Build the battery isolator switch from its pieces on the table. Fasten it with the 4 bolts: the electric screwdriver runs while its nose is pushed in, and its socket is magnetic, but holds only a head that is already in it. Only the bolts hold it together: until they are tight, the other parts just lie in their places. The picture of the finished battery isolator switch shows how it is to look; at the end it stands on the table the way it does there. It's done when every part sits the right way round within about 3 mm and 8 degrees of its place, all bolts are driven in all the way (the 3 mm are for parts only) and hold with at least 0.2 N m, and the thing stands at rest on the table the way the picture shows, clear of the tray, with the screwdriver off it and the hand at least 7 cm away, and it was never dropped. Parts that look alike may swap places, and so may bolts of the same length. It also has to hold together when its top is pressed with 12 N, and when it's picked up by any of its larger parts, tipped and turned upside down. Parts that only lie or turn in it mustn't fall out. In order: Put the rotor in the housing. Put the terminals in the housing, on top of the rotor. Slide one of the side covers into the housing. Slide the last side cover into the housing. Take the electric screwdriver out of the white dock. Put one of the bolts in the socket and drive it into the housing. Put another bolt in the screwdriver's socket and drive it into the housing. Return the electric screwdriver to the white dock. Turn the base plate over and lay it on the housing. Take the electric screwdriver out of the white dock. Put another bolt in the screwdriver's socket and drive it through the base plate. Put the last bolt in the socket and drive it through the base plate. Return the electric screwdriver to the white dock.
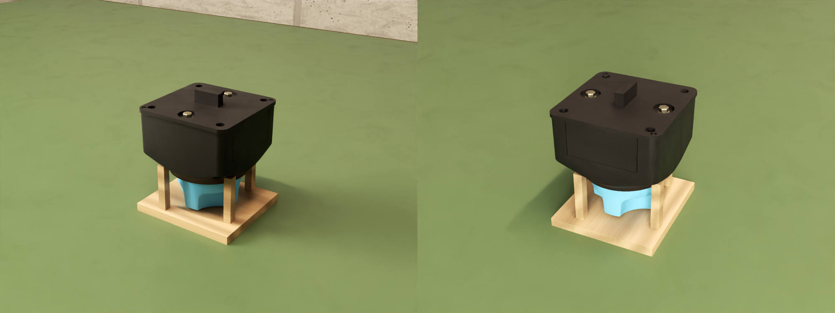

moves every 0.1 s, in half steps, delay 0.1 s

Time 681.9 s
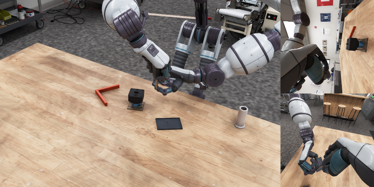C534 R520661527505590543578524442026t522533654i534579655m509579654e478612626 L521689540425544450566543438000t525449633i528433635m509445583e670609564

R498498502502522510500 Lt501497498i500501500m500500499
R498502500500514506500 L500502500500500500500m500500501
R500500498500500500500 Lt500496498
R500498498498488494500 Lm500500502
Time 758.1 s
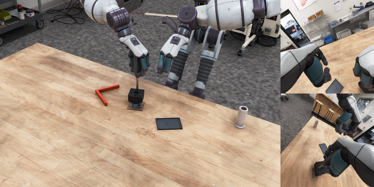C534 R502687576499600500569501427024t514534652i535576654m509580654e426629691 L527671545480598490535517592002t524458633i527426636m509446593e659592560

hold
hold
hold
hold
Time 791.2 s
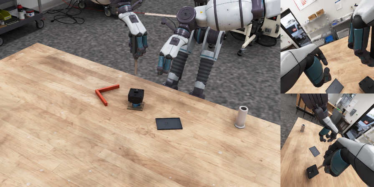C534 R500659575498600493548495412025t514534652i534577654m509580655e423613691 L527672544481598490533516593002t524458633i527426636m509446593e658592560

R511432544444526515500 L510538500504466498500
R511434542446526513500 L512548500506454498500
R511440540450524513500 L514558502506446498500e434530485
R511446536454522513500 L512564502508442498500
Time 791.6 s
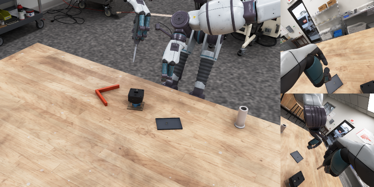C534 R501646581485591461534468412025t514534652i534577654m509580655e419616707 L529679544483598490512512599002t524458633i527426636m509446593e651595558

R509452532460520513500 L512568502508440496500e424538488
R506470522472514509500 L514574502508438496500
R502480512482510506500 L514572502508436496500
R500492504i498485495 L514568500508436496500e434554499
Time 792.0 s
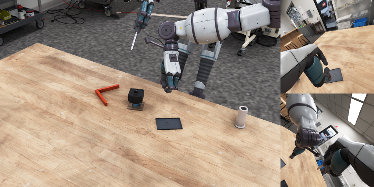C534 R503635588472574439526445421025t514534652i534577654m509580655e419624711 L533694545489599490465506593002t524458633i527426636m509446593e637604556

L512564500508440496500
R500498500t505531490 L512562500508442496500
Ri497486495 L512566502508442496500e456556505
L510562500506448498500
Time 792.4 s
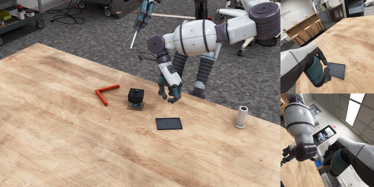C534 R502635588470573438525444421024t514534652i535576654m509580655e420625711 L536708545495600493429501570002t524458633i527426636m509446593e626616556

L510558500506458498500
L508552502504472498500
Rt506531490 L504540500502482498500
L500526500502490500500e488512504
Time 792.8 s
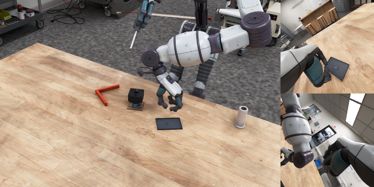C534 R502634588470573438525444421024t513534652i535576654m509580655e419625711 L537718545497600495413500550002t524458633i527426636m509446593e620626558

L500516500
hold
L502504502
hold
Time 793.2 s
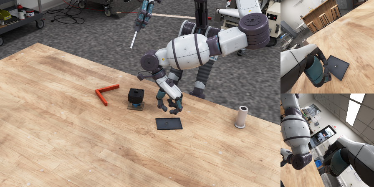C534 R502635588470573438525444421024t514534652i535576654m509580655e420625711 L538723545498600496411500546002t524458633i527426636m509446593e619628558

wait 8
Rt507531490
Ri496486495
hold
hold
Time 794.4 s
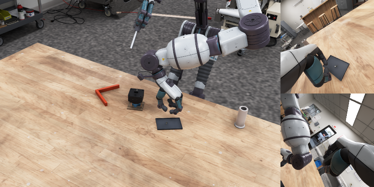C534 R502634588470573438525444421024t514534652i535576654m509580655e420625711 L538722545498600496411500546002t524458633i527426636m509446593e619628558

hold
hold
hold
Rt506531490
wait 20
L498504496500502500500
L496510488498506500500
L494520478498510500500
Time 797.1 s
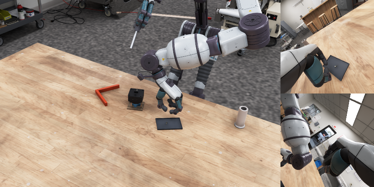C534 R502634588470573438525444421024t514534652i534577654m509580655e420625711 L537723545498600496412500547002t524458633i527426636m509446593e619628558

L493528470500512500500
L493532470500512500500
L493530474498510500500
L496524484498508502500
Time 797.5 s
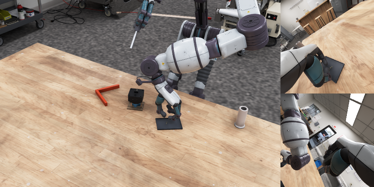C534 R502634588470573438525444421024t514534652i534577654m509580655e420625711 L536727540498600496415500553002t524458633i527426636m509446593e617629559

L498518492
L500514498
L500514502500500500500e494502500
L500510500
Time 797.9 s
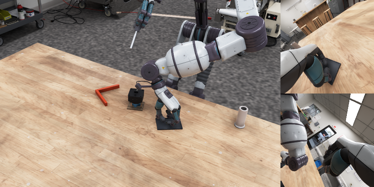C534 R502634588470573438525444421024t514534652i534577654m509580655e420625711 L535732537497600496417500556002t524458633i527426636m509446593e617631559

L500506500
L500504500
hold
hold
hold
